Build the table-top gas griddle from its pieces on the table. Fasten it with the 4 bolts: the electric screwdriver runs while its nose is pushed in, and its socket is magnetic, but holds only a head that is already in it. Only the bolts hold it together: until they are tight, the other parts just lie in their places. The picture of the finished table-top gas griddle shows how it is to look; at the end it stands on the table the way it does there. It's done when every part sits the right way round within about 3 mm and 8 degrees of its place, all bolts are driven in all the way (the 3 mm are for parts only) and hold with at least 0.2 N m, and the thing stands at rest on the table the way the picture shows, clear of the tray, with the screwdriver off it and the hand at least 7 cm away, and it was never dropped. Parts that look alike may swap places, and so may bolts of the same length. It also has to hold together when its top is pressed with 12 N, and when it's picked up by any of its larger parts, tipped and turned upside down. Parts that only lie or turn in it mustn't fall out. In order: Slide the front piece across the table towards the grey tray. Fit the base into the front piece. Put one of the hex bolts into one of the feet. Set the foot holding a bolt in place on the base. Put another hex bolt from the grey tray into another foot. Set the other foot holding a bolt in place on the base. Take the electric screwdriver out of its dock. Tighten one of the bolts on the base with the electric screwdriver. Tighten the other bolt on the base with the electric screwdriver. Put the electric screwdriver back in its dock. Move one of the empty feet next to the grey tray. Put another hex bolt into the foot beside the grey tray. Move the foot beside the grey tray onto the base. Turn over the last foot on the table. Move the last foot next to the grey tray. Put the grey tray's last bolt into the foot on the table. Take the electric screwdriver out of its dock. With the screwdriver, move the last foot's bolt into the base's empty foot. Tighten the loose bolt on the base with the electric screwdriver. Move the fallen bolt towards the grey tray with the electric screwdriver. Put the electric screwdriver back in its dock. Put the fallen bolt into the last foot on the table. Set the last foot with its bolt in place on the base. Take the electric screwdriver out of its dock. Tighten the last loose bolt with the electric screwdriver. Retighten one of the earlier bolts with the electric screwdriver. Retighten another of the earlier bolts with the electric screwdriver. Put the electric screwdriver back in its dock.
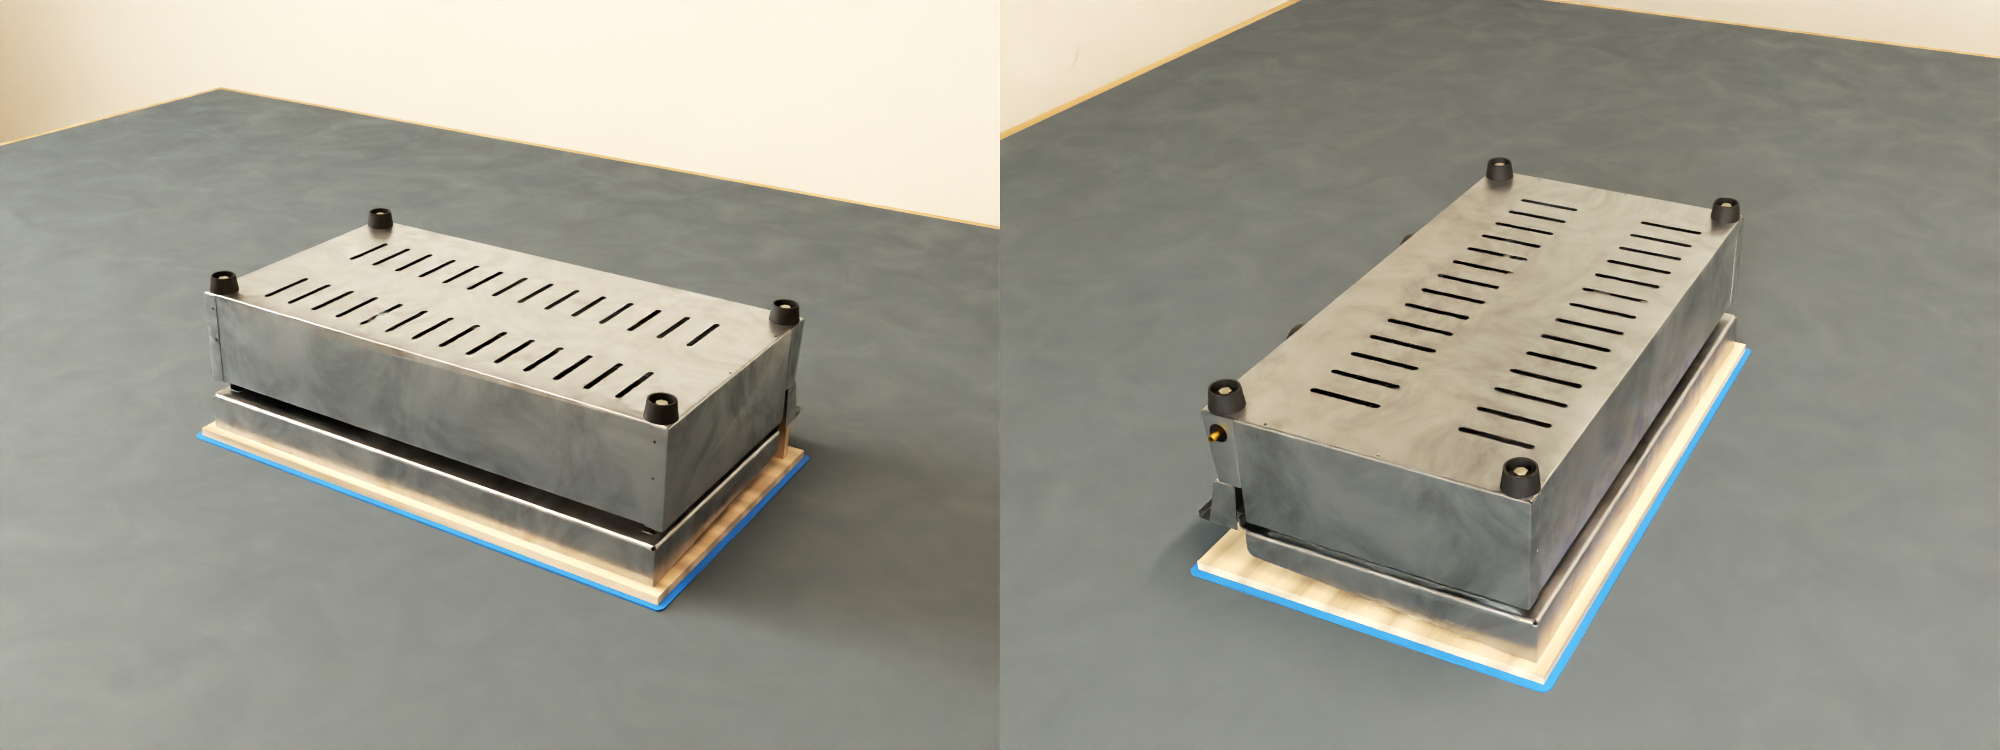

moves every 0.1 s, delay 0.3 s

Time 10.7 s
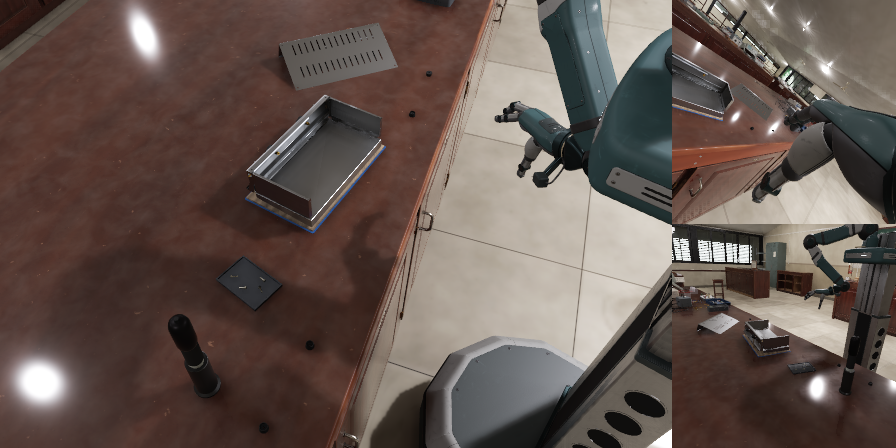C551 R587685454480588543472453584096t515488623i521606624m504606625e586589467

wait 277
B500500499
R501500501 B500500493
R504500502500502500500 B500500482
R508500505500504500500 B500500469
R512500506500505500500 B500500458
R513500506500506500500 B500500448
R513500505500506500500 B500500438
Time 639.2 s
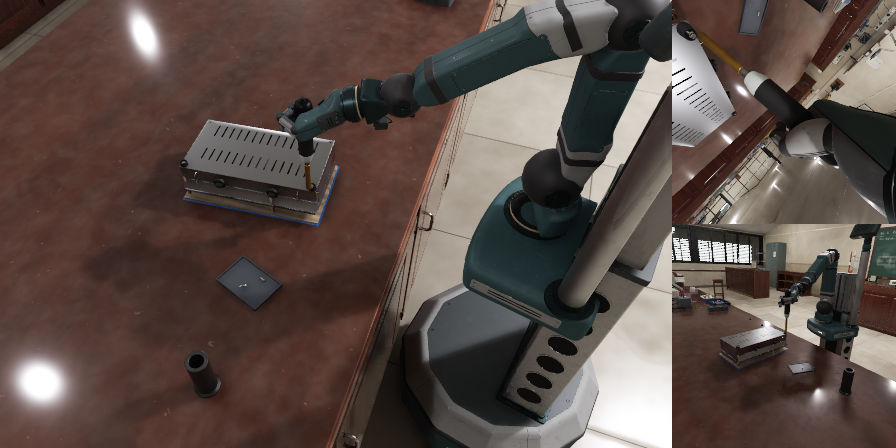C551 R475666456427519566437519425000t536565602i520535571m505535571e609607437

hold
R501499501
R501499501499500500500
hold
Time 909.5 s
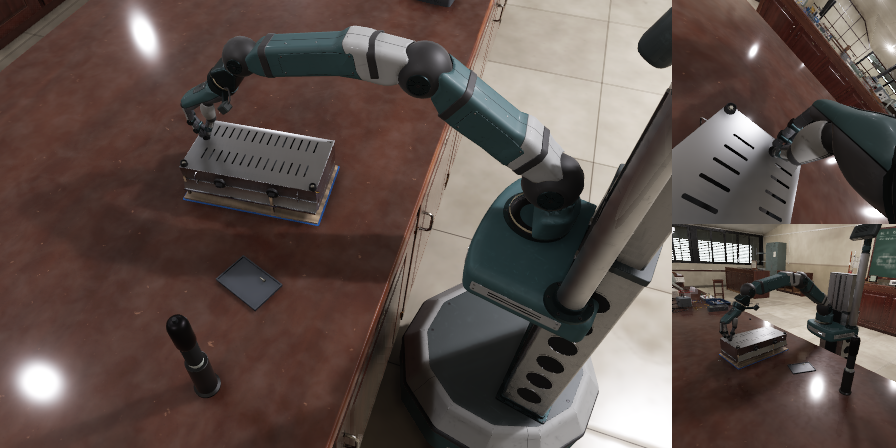C551 R426706488499600500404499529000t514543624i521554626m504553625e539644458

hold
hold
hold
hold
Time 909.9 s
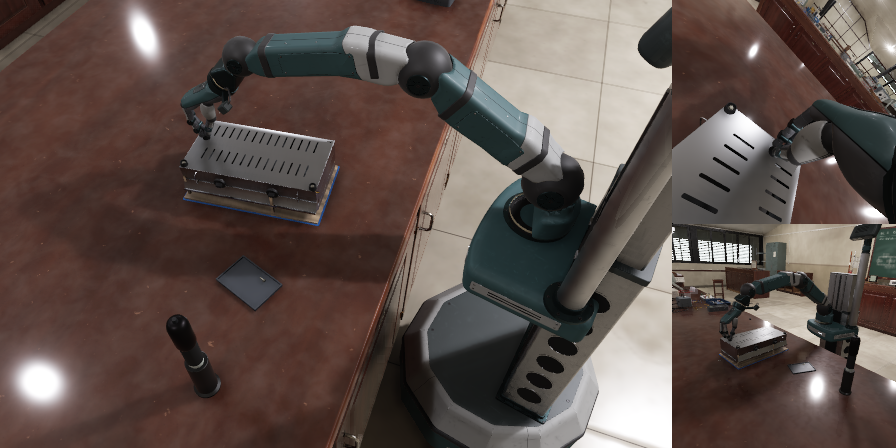C551 R426706488499600500404499529000t514543624i521554626m504553625e539644458

hold
hold
hold
hold
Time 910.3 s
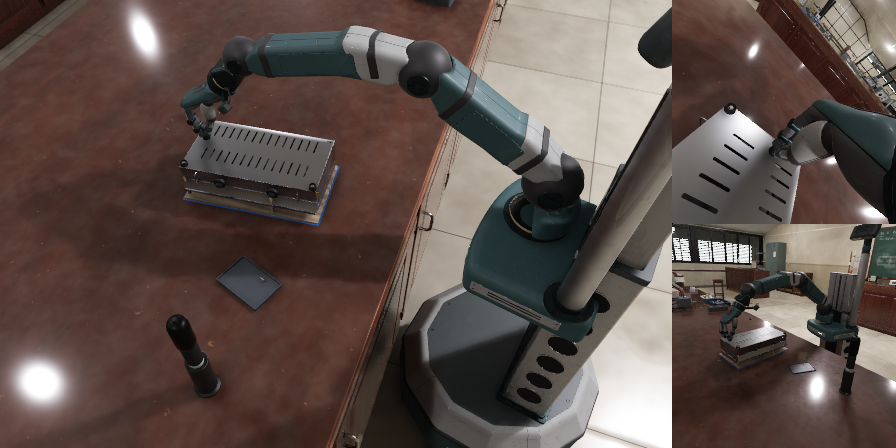C551 R426706488499600500404499529000t514543624i521554626m504553625e539644458

hold
hold
hold
hold
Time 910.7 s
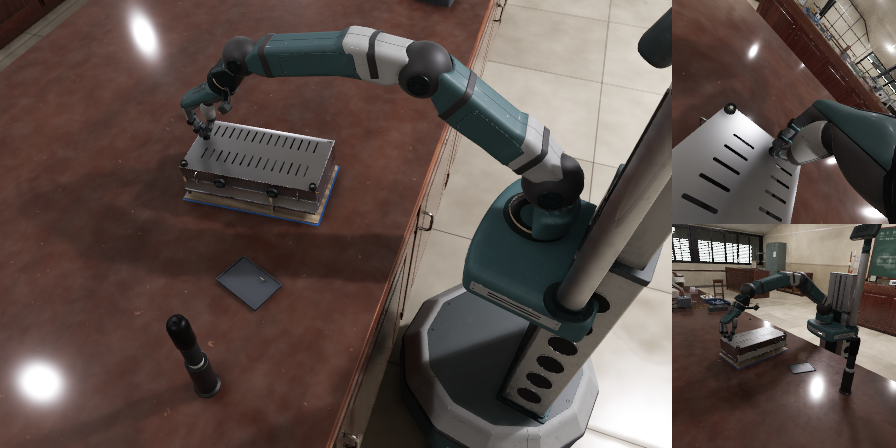C551 R426706488499600500404499529000t514543624i521554626m504553625e539644458

hold
hold
hold
hold
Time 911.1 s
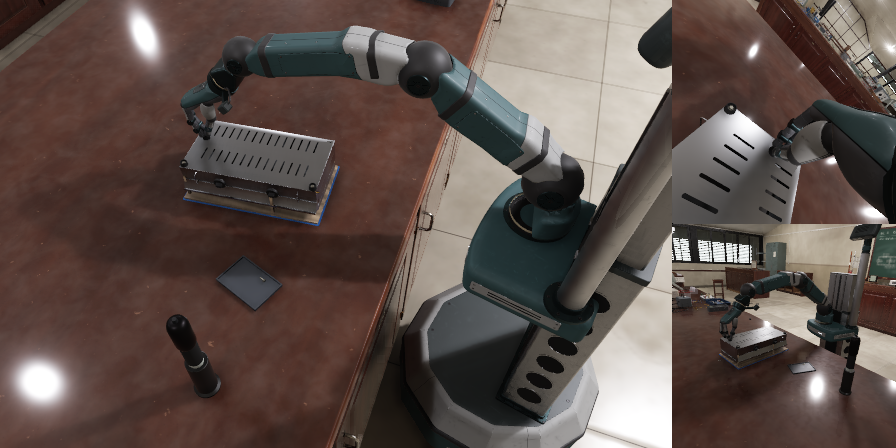C551 R426706488499600500404499529000t514543624i521554626m504553625e539644458

hold
hold
hold
hold
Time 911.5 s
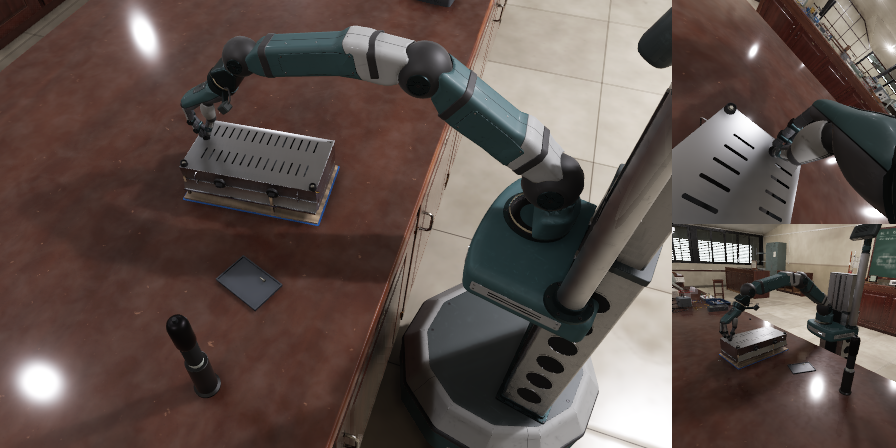C551 R426706488499600500404499529000t514543624i521554626m504553625e539644458

hold
hold
hold
hold
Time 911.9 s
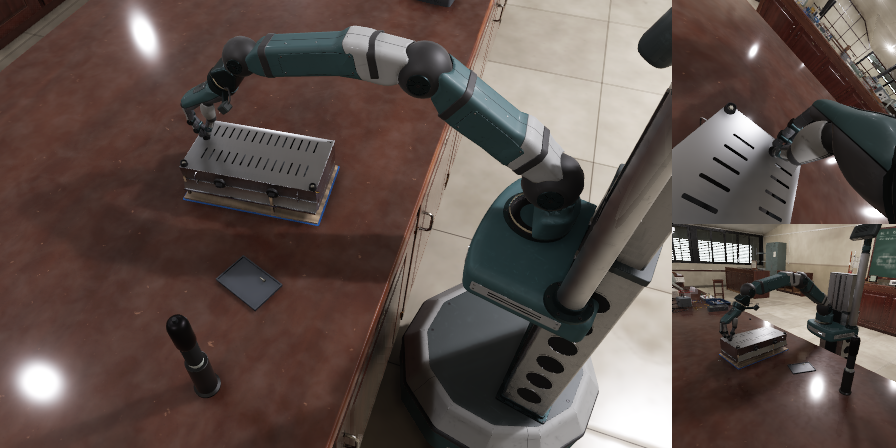C551 R426706488499600500404499529000t514543624i521554626m504553625e539644458

hold
hold
hold
hold
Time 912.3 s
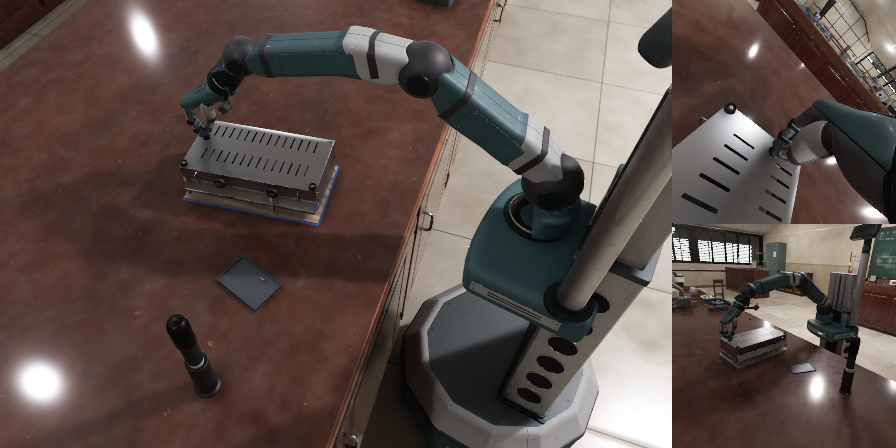C551 R426706488499600500404499529000t514543624i521554626m504553625e539644458

hold
hold
hold
hold
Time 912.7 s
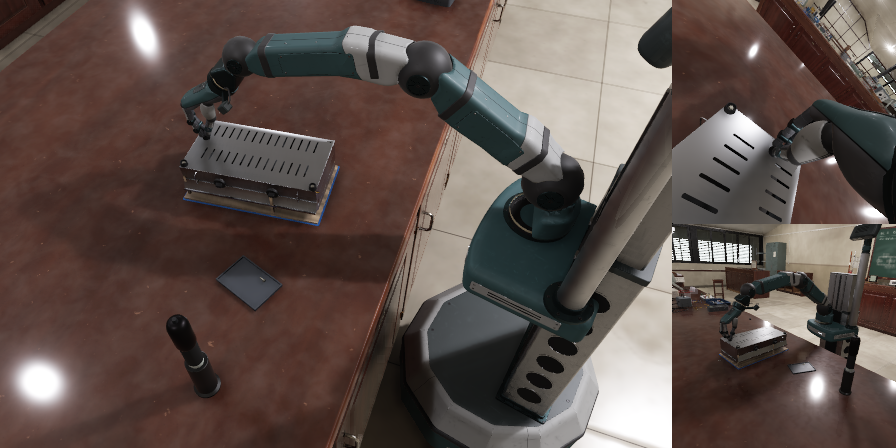C551 R426706488499600500404499529000t514543624i521554626m504553625e539644458

hold
hold
hold
hold
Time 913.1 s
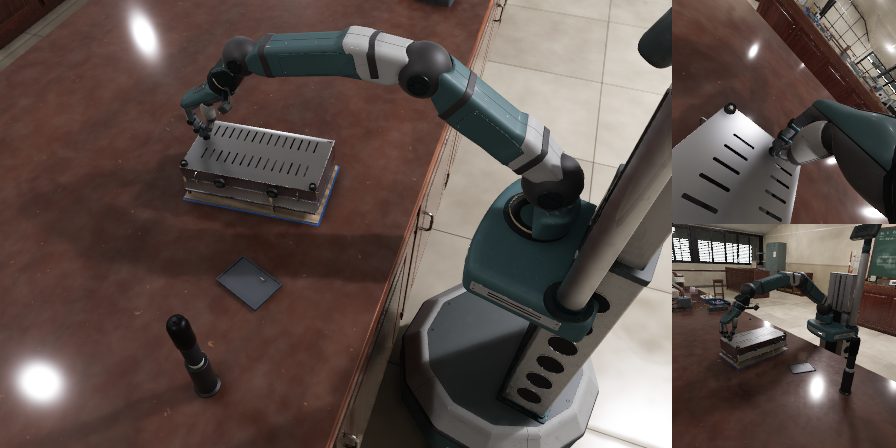C551 R426706488499600500404499529000t514543624i521554626m504553625e539644458

hold
hold
hold
R500505501
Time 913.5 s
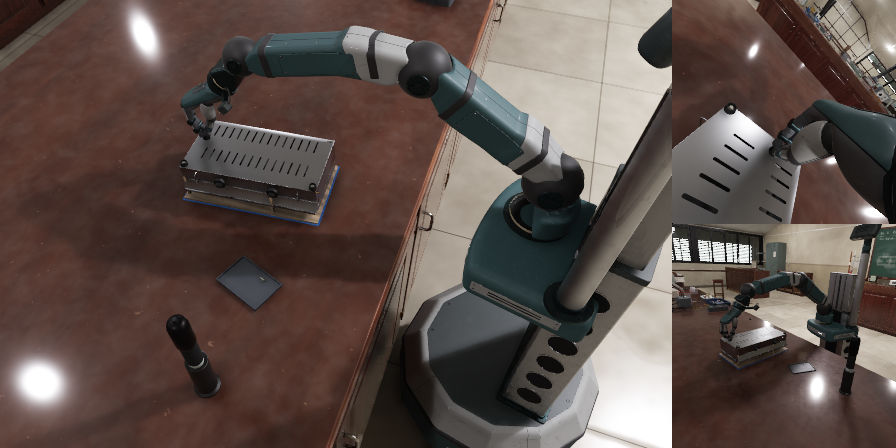C551 R426706488499600500404499529000t514543624i521554626m504553625e539644458

hold
R501505501
R501504501
hold
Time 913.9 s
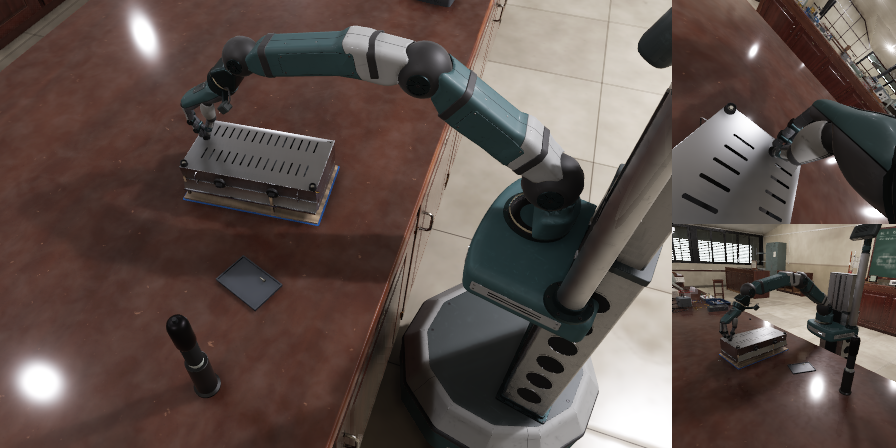C551 R426706488499600500404499529000t514543624i521554626m504553625e539644458

R500503501
hold
R500503501
R500502501
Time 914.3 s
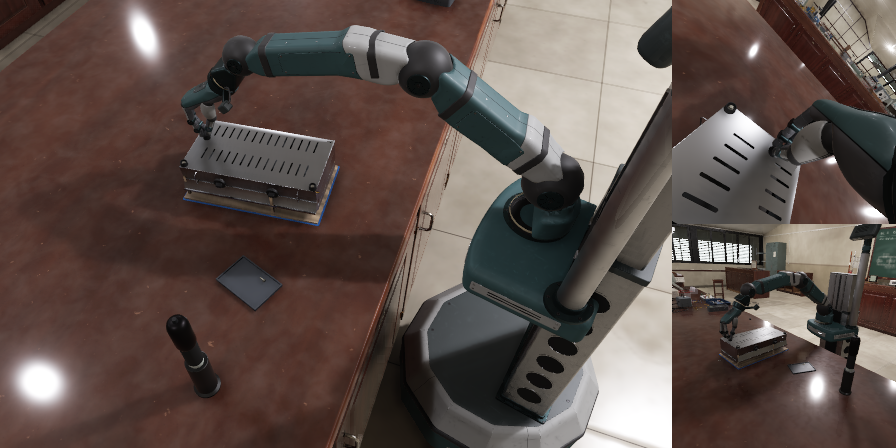C551 R426705488500600500404500529000t514543624i521554626m504553625e539644458

hold
R500501500
R500501500
R499500500
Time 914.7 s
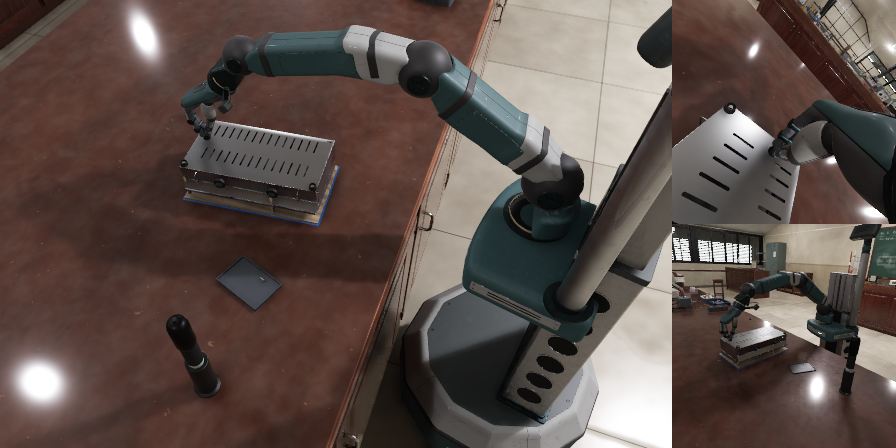C551 R426705488500600500404500529000t514543624i521554626m504553625e539644458

R499499500
R500499500
hold
hold
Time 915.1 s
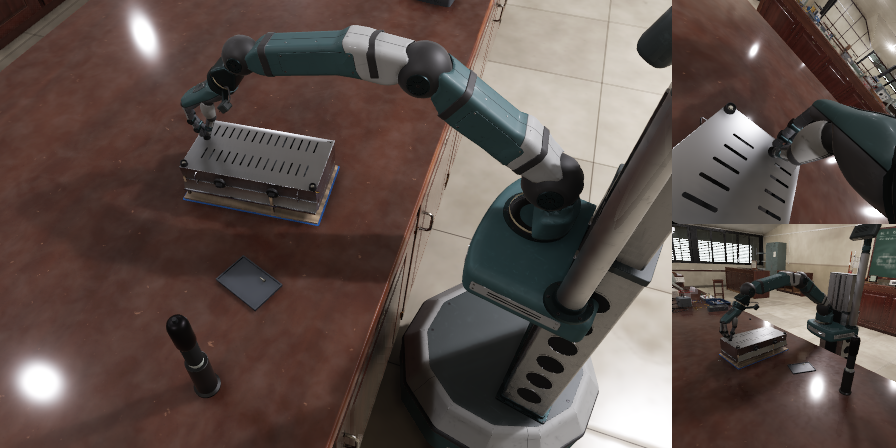C551 R426705488500600500404500529000t514543624i521554626m504553625e539644458

R500499500
hold
hold
Ri500499500
hold
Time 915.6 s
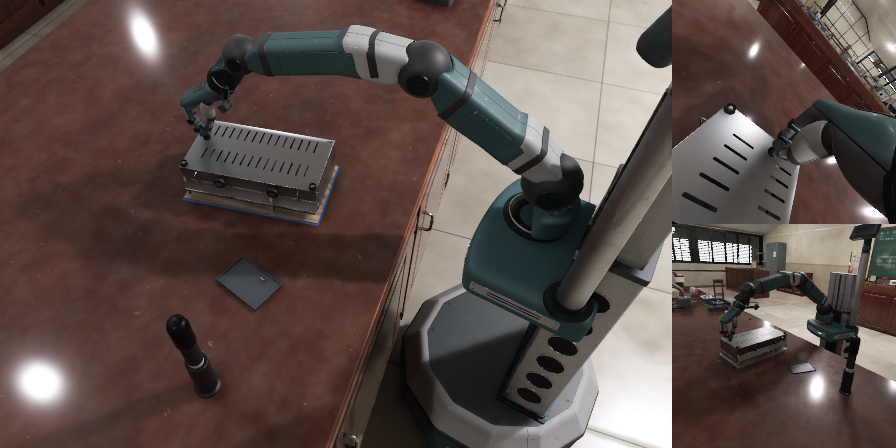C551 R426705488500600500404500529000t515543624i521553625m504553625e539644458

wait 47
R500499501
R501494502
R501488504
R502485507500501500500
R502485509
R502491507500501500500
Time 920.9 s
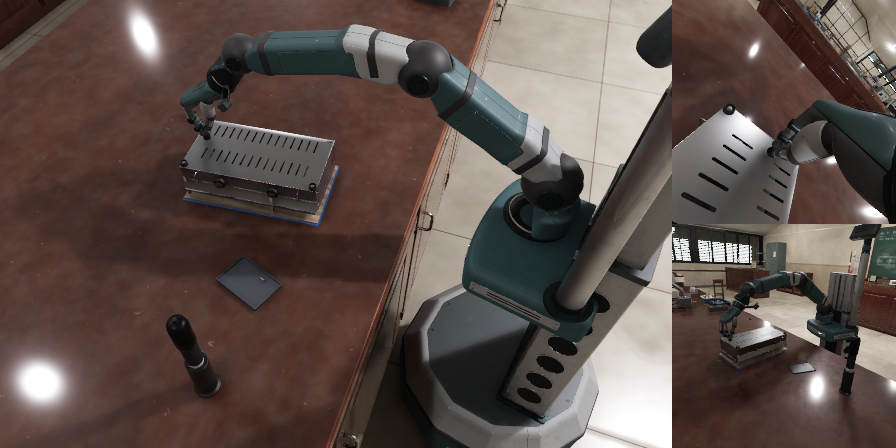C551 R426703489500600500404500529000t515543624i521552625m504553625e540644458

R501496503
hold
hold
hold
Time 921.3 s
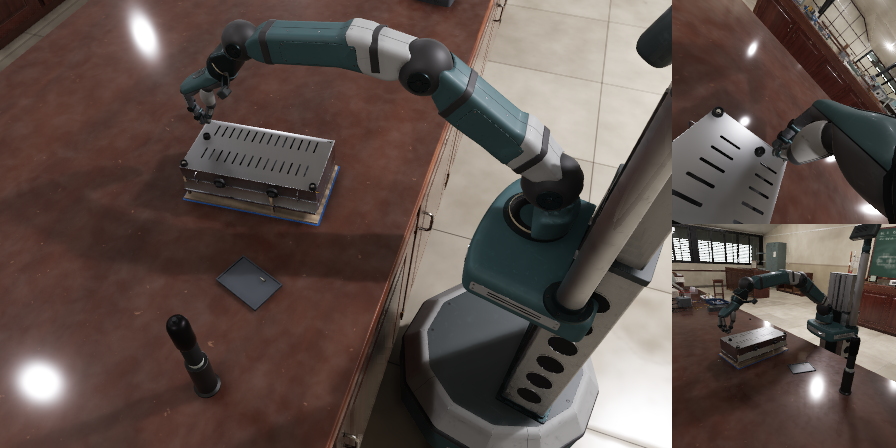C551 R427699492500600500405500531000t515543624i521552625m504553625e540644459

Ri500501500
Rt500492502i500510502m501496497
Rt501481504i499528504m501487481
Rt500460502i496542500m502487463
Rt501457498i496539496m501495461
Rt500466496i495523495m501503472
Rt500480496i497514496
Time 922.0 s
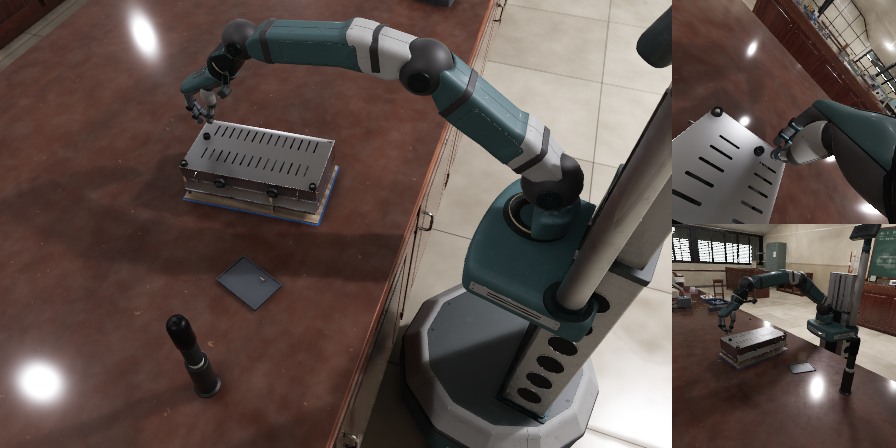C551 R427699492500600500405500531013t515530627i521573629m505543611e540644459

Rm500502495
Rm500501498
hold
hold
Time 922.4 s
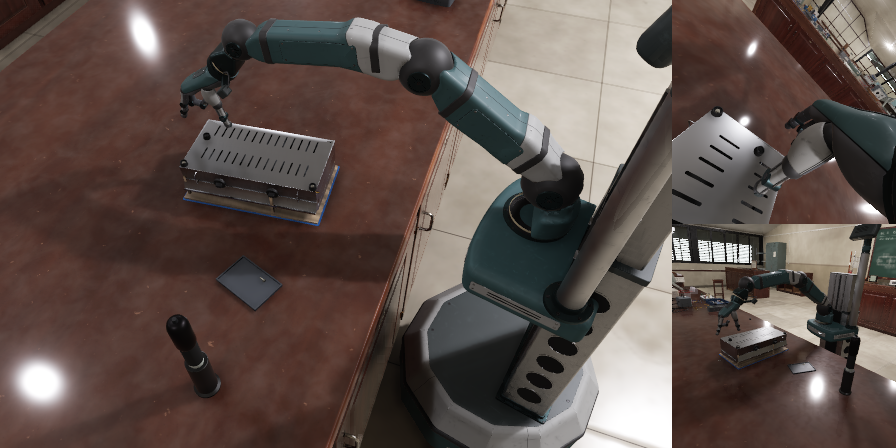C551 R427699492500600500405500531070t515489623i515605624m506543575e540644459

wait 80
Rt500502501i500499501
Rt500516501i500488502
hold
Rt500512501i500486496
Ri500488491
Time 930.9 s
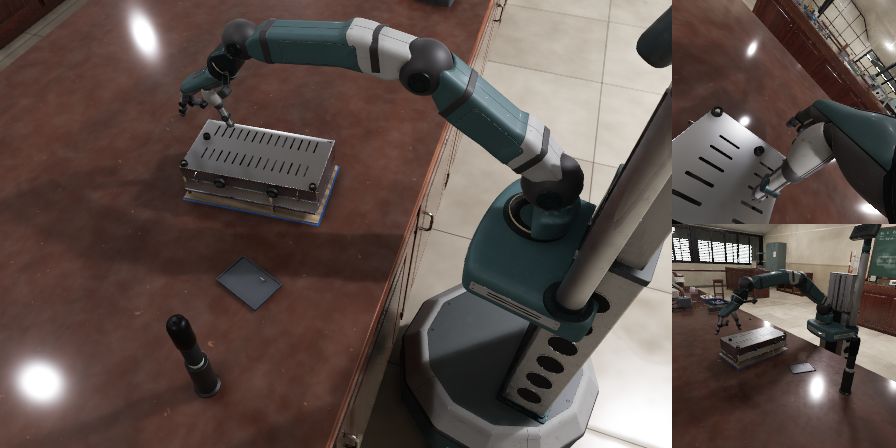C551 R427699492500600500405500531070t515489623i515604624m506543574e540644459

Ri501487483
Rt500499497i501489486
Rt500504493i501490492
Rt500509486i501490498
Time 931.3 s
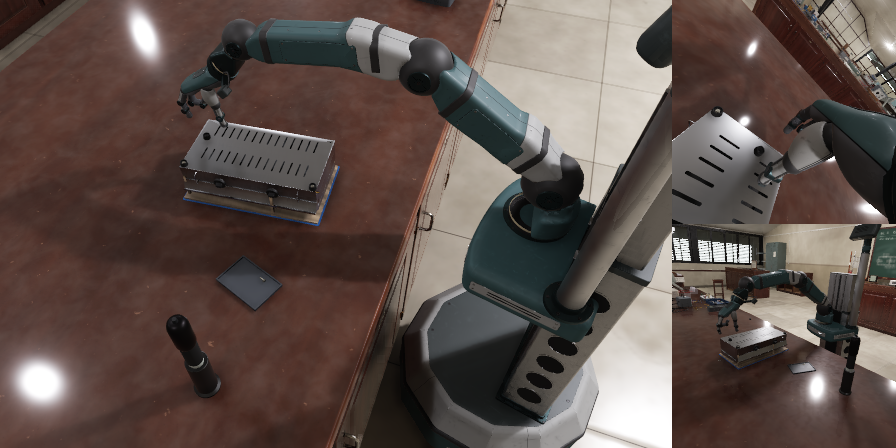C551 R427699492500600500405500531044t515504625i515581615m506543574e540644459

Rt500511484i500495500
Rt501510488i501496500
Rt501510494i500498500
Rt501510498
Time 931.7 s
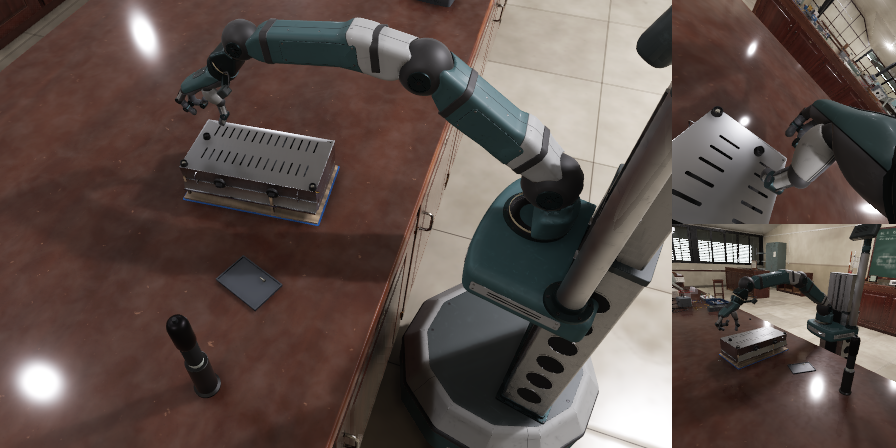C551 R427699492500600500405500531028t516514612i517569608m506543574e540644459

Rt500501499i501496499
Rt500505498i502490496m500500497
Rt501513495i503485492
Rt501515495i502487494m500500497
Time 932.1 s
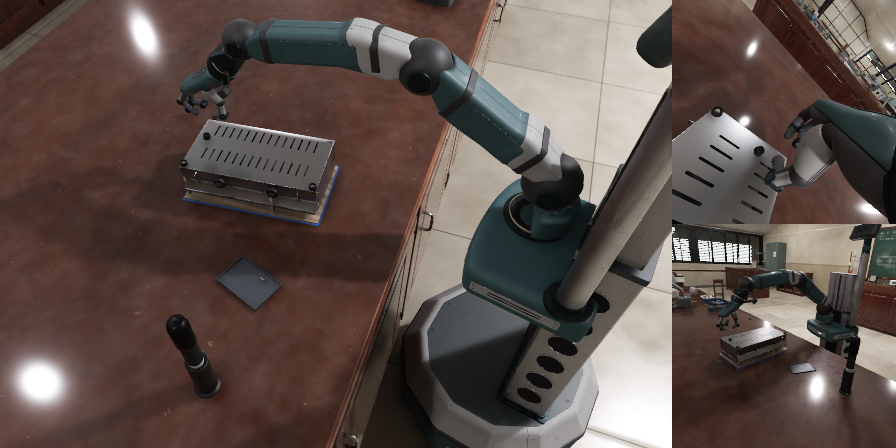C551 R427699492500600500405500531017t517524607i517568608m506543574e540644459

Rt501498502i498509505m500500502
Rt500492504i497514507
hold
Rm500500501
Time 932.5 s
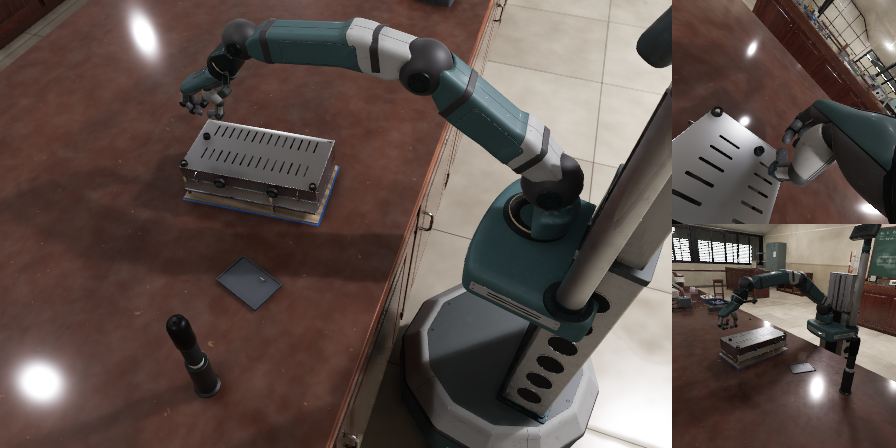C551 R427699492500600500405500531000t517535602i520553601m506543571e540644459

hold
hold
hold
hold
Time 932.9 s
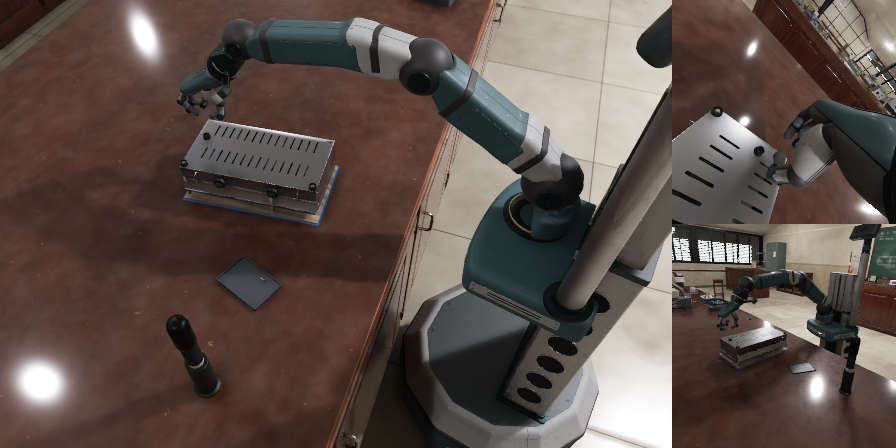C551 R427699492500600500405500531014t517526607i517567608m506543574e540644459

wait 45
R500501500t500501500i500499500
R499508498t500503499i500497499m500500499
R497515496t500506498i501494498m500500497
R497520495500499500500t500501500i500499500m500500501
R498520495i500502501
R499518496
R499515498i500501500
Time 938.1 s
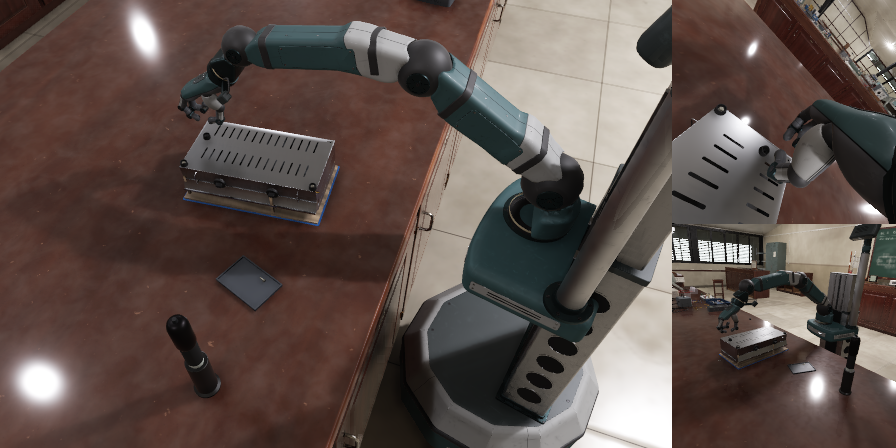C551 R426704490500600500405500530008t517530605i518564607m506543572e539645458

R500512499t500499500
R500509500
R500505500
hold
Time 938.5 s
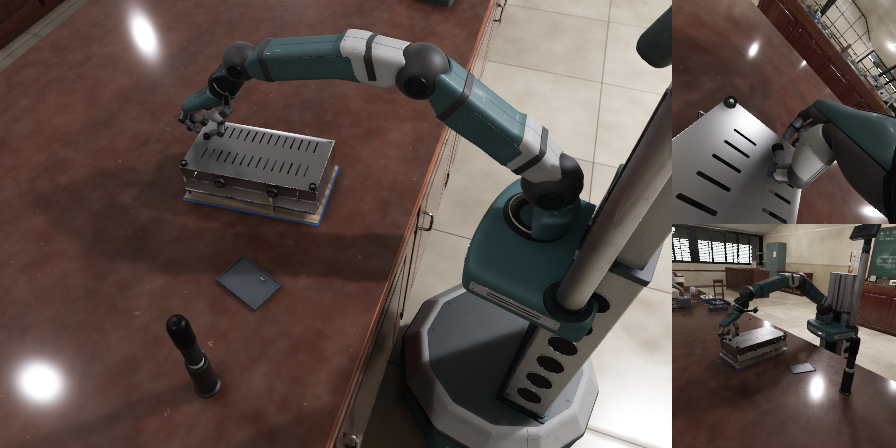C551 R426711489500600500404500530012t517528606i518566608m506543575e538646458

hold
hold
hold
hold
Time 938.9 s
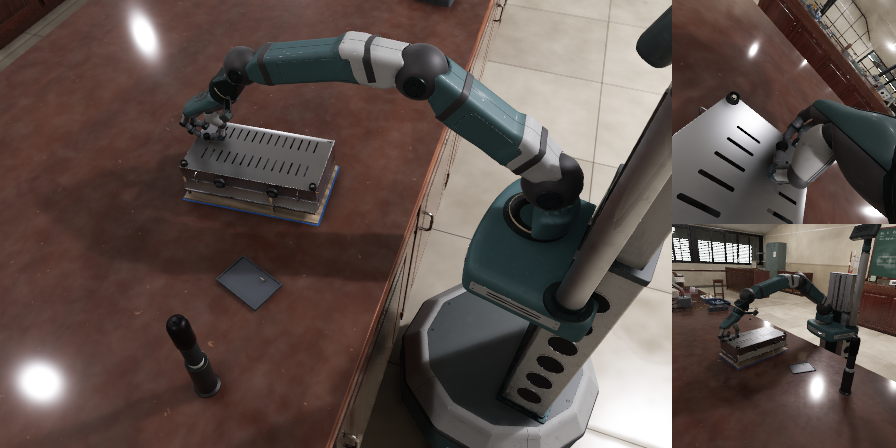C551 R426712489500600500404500530012t517528606i518566608m506543575e538646458

hold
R500501500
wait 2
R500501500
hold
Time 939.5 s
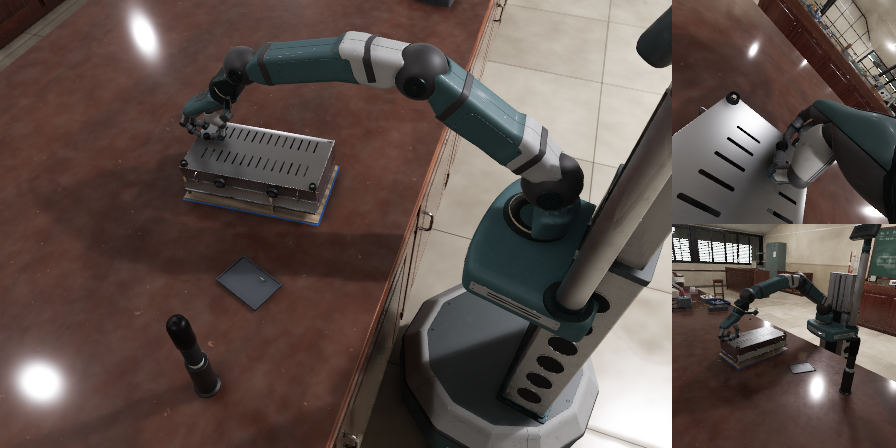C551 R426712489500600500404500530012t517528606i518566607m506543575e538646458

hold
hold
hold
hold
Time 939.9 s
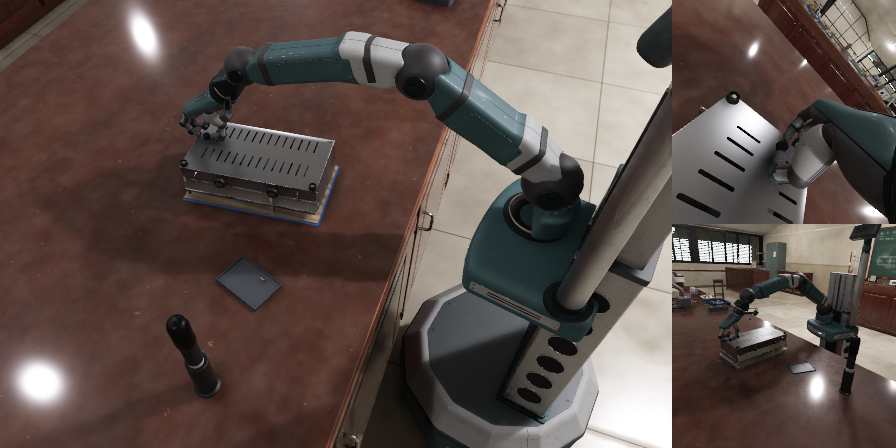C551 R426712489500600500405500530012t517528606i518566607m506543575e538646458

hold
hold
hold
hold
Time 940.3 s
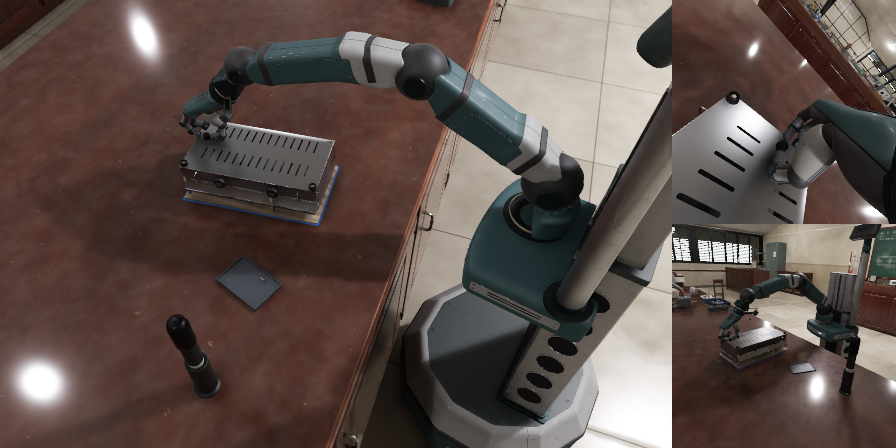C551 R426712489500600500405500530012t517528606i518566607m506543575e538646458

hold
hold
hold
hold
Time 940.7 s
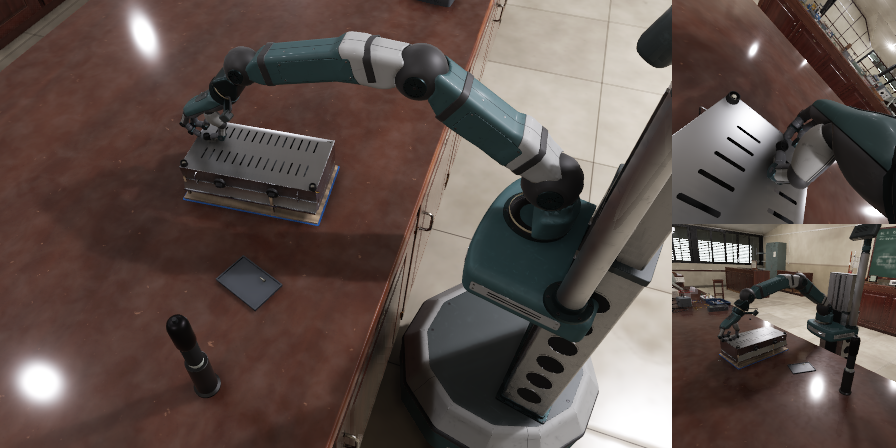C551 R426712489500600500405500530012t517528606i518566607m506543575e538646458

hold
hold
hold
hold
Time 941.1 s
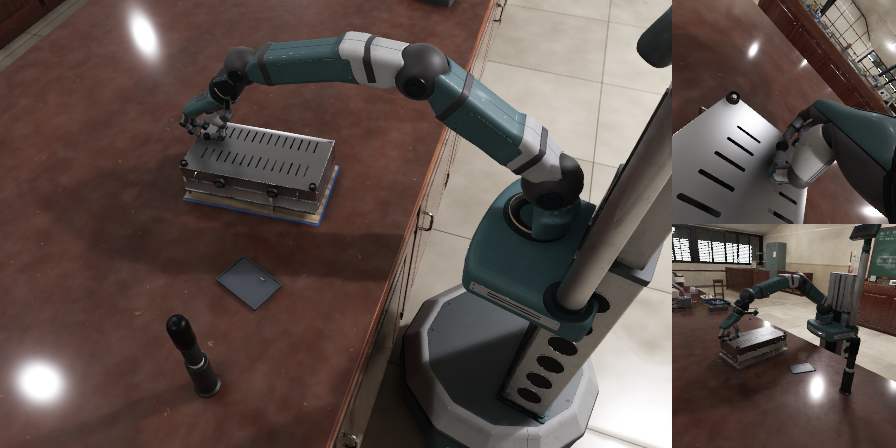C551 R426712489500600500405500530012t517528606i518566607m506543575e538646458

hold
hold
hold
hold
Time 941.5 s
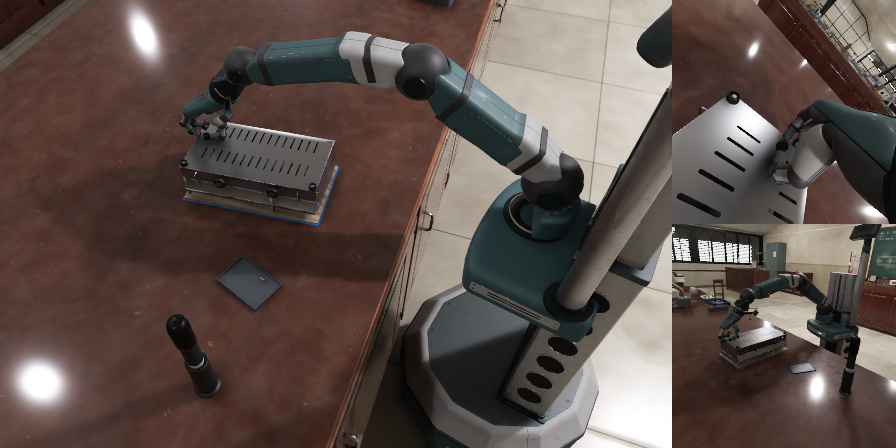C551 R426712489500600500405500530012t517528606i518566607m506543575e538646458

hold
hold
hold
hold
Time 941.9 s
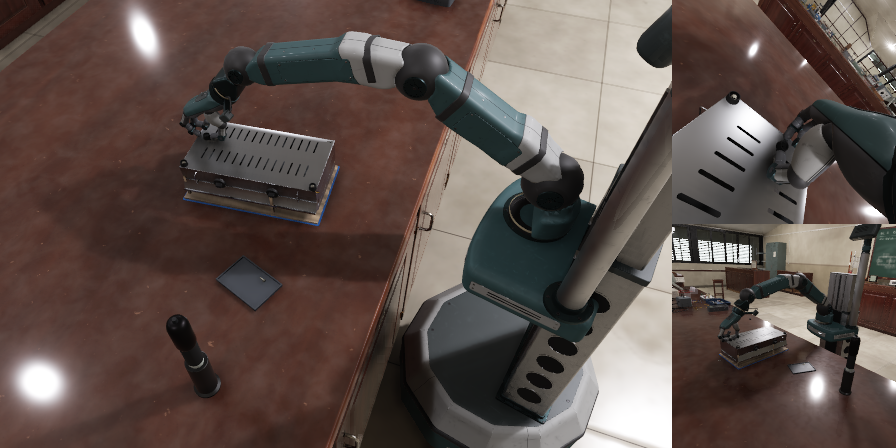C551 R426712489500600500405500530012t517528606i518566607m506543575e538646458

hold
hold
hold
hold
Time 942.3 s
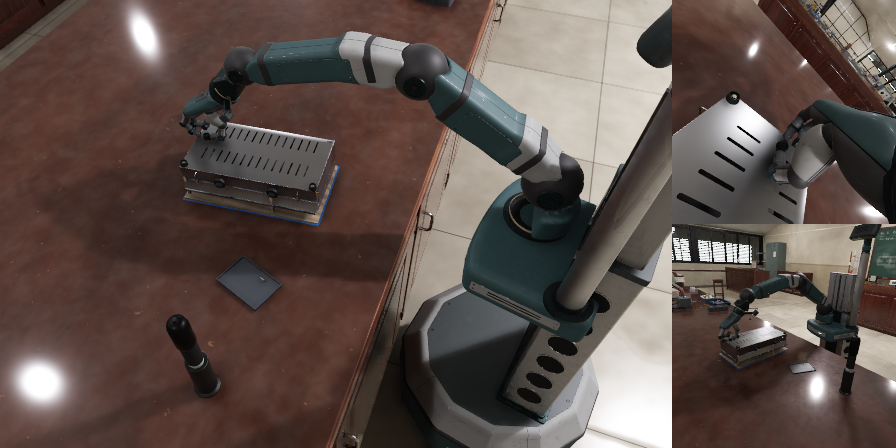C551 R426712489500600500405500530012t517528606i518566607m506543575e538646458

hold
hold
hold
hold
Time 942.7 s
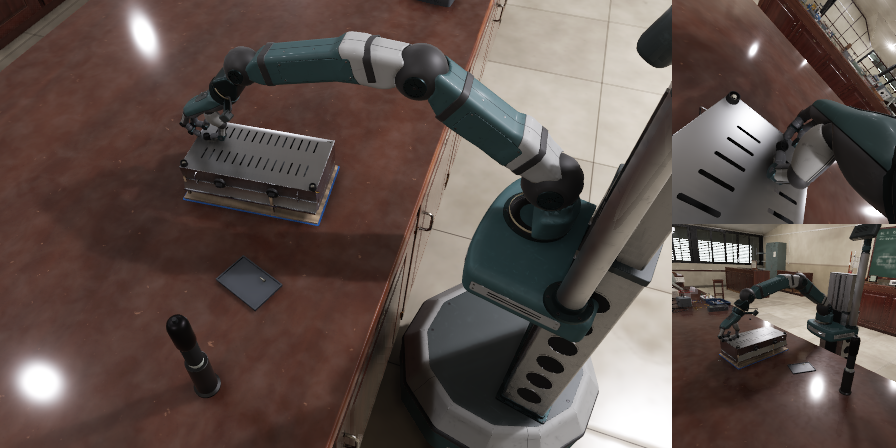C551 R426712489500600500405500530012t517528606i518566607m506543575e538646458

hold
hold
hold
hold
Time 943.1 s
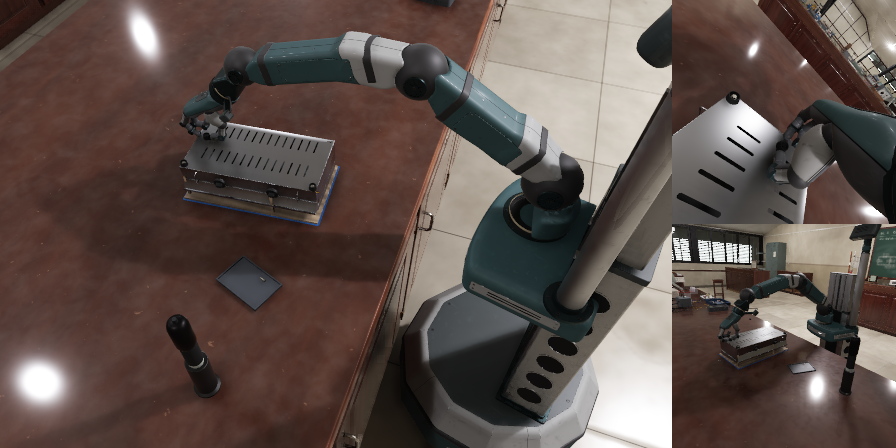C551 R426712489500600500405500530012t517528606i518566607m506543575e538646458

hold
hold
hold
hold
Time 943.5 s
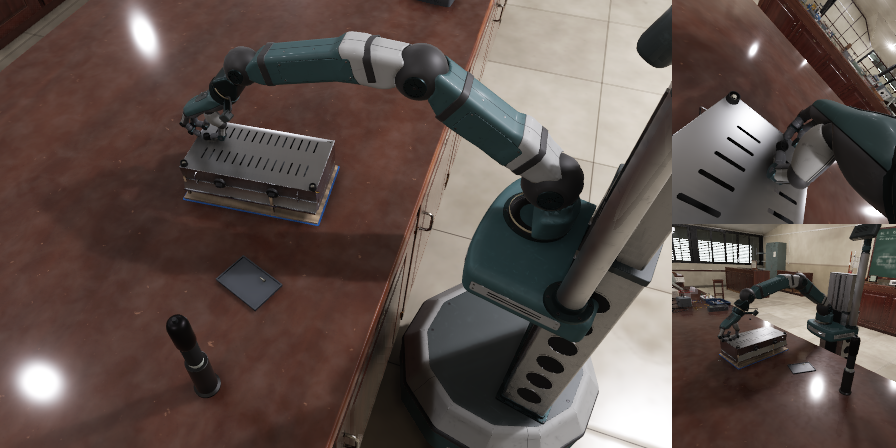C551 R426712489500600500405500530012t517528606i518566607m506543575e538646458

hold
hold
hold
hold
